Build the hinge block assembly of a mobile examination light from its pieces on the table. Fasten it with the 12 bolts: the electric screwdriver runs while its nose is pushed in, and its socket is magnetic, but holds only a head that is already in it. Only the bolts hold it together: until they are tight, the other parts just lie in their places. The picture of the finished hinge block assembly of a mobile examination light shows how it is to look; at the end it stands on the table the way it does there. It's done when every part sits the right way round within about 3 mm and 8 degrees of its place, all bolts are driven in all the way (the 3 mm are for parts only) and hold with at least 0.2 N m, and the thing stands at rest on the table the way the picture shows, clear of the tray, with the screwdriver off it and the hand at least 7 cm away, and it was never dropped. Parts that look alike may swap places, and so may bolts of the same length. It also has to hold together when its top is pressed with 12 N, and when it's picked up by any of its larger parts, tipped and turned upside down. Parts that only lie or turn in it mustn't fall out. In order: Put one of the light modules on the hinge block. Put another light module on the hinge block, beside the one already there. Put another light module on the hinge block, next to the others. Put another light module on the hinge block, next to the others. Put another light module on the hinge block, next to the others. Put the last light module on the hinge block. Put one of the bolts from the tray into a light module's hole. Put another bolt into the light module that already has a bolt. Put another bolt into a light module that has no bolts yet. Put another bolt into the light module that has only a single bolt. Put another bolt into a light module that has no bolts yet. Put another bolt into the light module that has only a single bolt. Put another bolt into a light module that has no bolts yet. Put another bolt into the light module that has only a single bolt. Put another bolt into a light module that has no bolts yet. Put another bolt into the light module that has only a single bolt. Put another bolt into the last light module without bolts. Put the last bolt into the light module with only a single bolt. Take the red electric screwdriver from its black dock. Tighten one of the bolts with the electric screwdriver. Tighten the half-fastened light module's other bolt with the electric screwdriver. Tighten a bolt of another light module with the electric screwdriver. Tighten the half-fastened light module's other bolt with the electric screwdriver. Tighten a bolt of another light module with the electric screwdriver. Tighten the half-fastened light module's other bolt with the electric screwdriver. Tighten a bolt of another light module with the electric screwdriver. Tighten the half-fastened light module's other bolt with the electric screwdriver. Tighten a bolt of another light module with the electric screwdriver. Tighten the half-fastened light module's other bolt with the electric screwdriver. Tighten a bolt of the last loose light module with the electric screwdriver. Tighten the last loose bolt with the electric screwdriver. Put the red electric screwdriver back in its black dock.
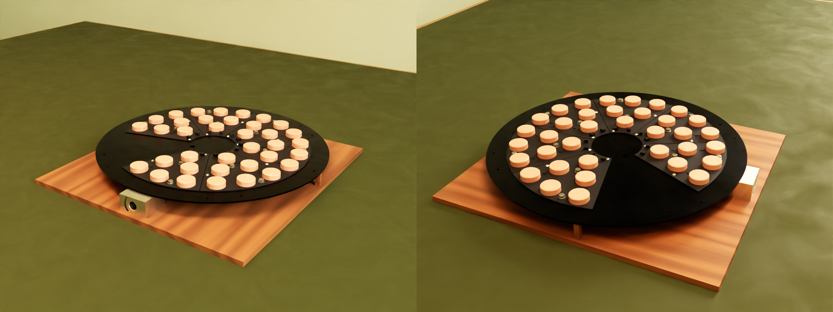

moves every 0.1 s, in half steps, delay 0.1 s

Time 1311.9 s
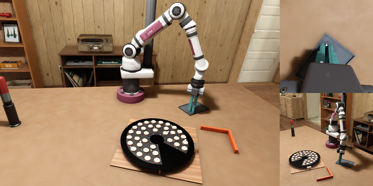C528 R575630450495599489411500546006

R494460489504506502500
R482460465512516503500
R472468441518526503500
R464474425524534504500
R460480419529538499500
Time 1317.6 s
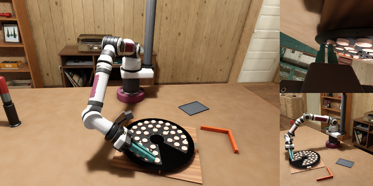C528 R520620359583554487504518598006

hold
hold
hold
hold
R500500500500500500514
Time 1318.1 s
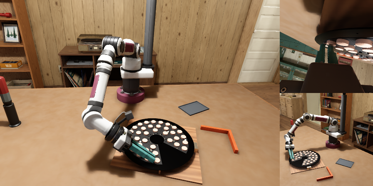C528 R520621359583554487504518598006

R500500500500500500504
hold
hold
hold
hold
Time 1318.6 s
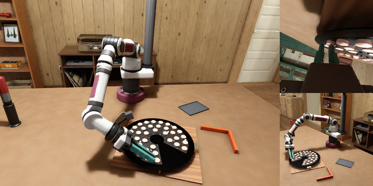C528 R520621359583554487504518598010

hold
hold
hold
hold
hold
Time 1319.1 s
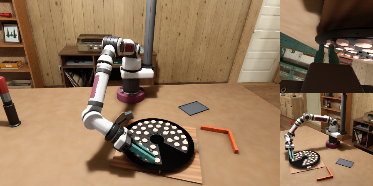C528 R520621359583554487504518598010

hold
hold
hold
hold
hold
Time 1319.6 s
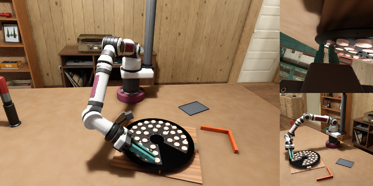C528 R520621359583554487504518598010

hold
hold
hold
hold
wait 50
R500486500
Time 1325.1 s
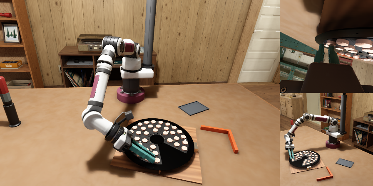C528 R520621359583554487504518598010

R500466500500500500503
R490454504498500504500
R474450511497500507509
R450456521493498512500
R427468530488496519508
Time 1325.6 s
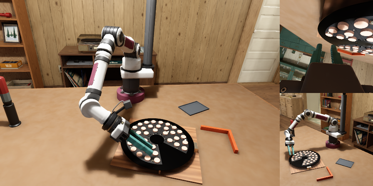C528 R516611360581557485503520598021

R410478539488496523500
R403482542487496525509
R400480548487494527500
R401478550489494528509
R401478552490494528500
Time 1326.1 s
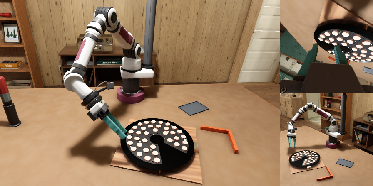C528 R491605371567571479495533594045

R401482552490494528509
R401484552492492529500
R405482552493492532508
R403482551495492533500
R401484550495492533500
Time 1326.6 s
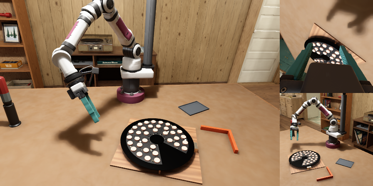C528 R464599385547584474480538590064

R400486549497492533500
R398490549498492532500
R396494548500492532500
R398494549501492533505
R398492549501490533500
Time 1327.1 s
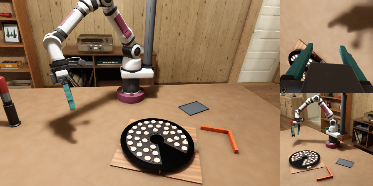C528 R436597398524594474463534587064

R395492550504490532500
R392492551507492531497
R392492551507492531500
R395494554507492529500
R400494558508492527500
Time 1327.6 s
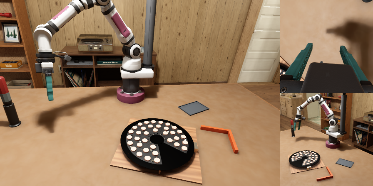C528 R408594411500597478449519584066

R404494560510492528500
R405496556511492526500
R416502541509494521500
R430508519507496516500
R444512499504498510500
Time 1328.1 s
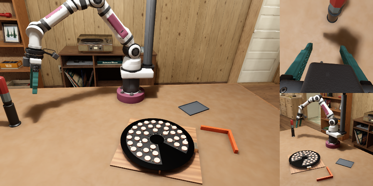C528 R384593424482597484441502581066

R459514485
R476510486
R490504492
hold
hold
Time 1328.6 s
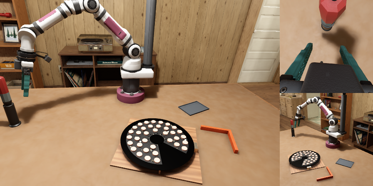C528 R377596422479597485440499580066

hold
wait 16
R493500495500498500500
R479500487500496500500
R469500481500496500500
R464498477500496500500
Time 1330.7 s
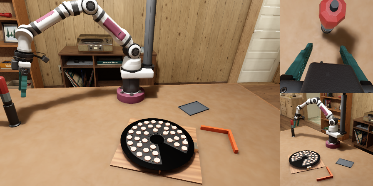C528 R374596420479597485439499579066

R463498474
R465500475
R469500476
R474500479
R480500485
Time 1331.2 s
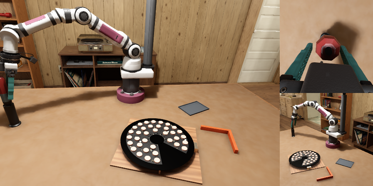C528 R365595414480597485438499578066

R485500489
R490500492
R495500496
hold
R498500499499500502460
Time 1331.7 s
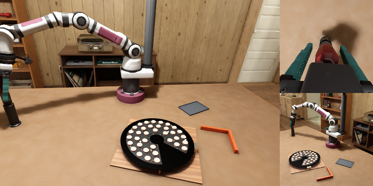C528 R362595412480597485438499578066

R500500500500500500460
R500500500500500500460
R500500500500500500460
R500500500500500500471
hold
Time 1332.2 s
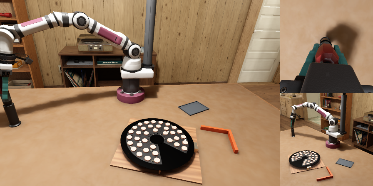C528 R362595411479597485438499578032

hold
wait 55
R497482501
R497460501
R500438500
R501430498
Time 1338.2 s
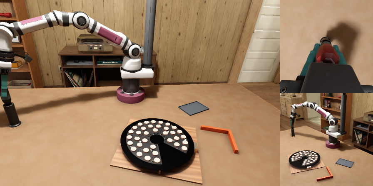C528 R362592411479597485438499578032

R503426499
R504424500
R510424498500498500500
R519430491500496500500
R544450482500490500500
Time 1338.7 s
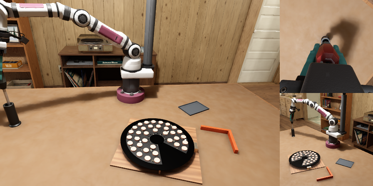C528 R363572411480597485438499578032

R574472472500484500500
R594488467500482500500
R603494467500480500500
R607496471501480498500
R608496475501480498500
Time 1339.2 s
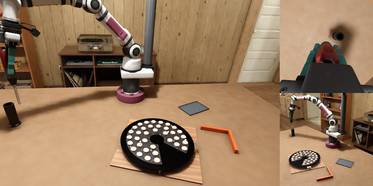C528 R382565404481596481427499569032

R609496478501478498500
R611498479501476498500
R610498480501476498500
R608500484501476498500
R609502487502474496500
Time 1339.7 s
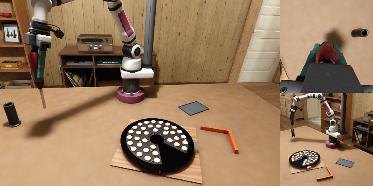C528 R411565398484596478415498553032

R610504491502474496500
R610506496500472496500
R609508497499472497500
R609510497501470498500
R607512499501468498500
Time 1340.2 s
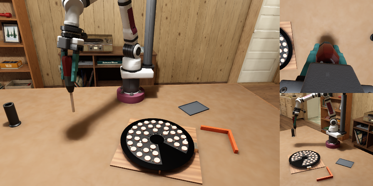C528 R441567396490596475405498530032

R605516498502466496500
R607518499502466496500
R608520501502464496500
R604520506499464497500
R605520507499464497500
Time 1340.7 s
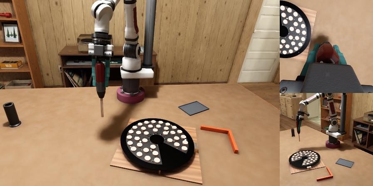C528 R469572395498597475400498500032

R603522508501464498500
R586530505501470498500
R565538505502478496500
R538538503502486496500
R515534500
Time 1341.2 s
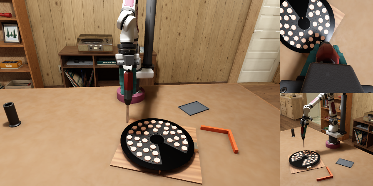C528 R493580397506597475404499472032

R503522499
hold
hold
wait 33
R501500503
R505504504
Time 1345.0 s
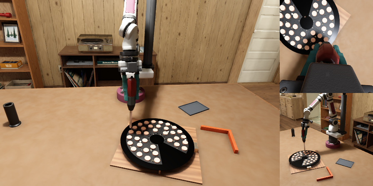C528 R495585397507597476405500470032

R508508506
R507508503
R504508502
R502506501
R501502498
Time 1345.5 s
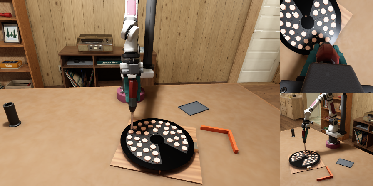C528 R497588398507597476405500470032

R499500497
R499500497
R499500497
hold
R499500502
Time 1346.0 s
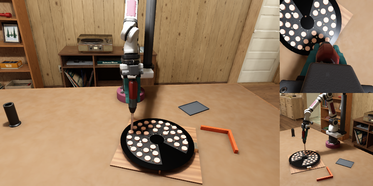C528 R497588397507597476405500470032

R500500504
R500500506
R500500506
hold
R501500503
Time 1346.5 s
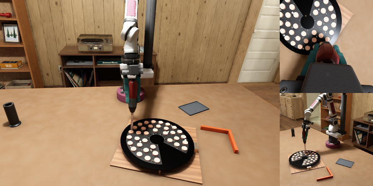C528 R496588398507597475405499470032

R500502500
R500504500
R500504500
R499506502
R499508502
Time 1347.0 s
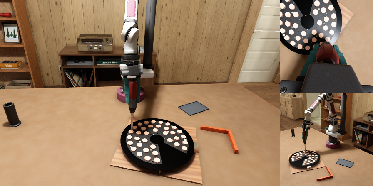C528 R496589398507597475405500470032

R500508500
hold
R499506502
R499506502
R500506500
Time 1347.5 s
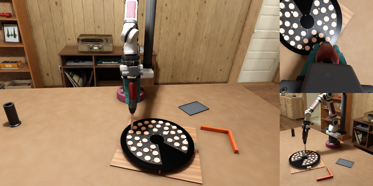C528 R496590398507597475405500470032

hold
R500506500
hold
R498506499
hold
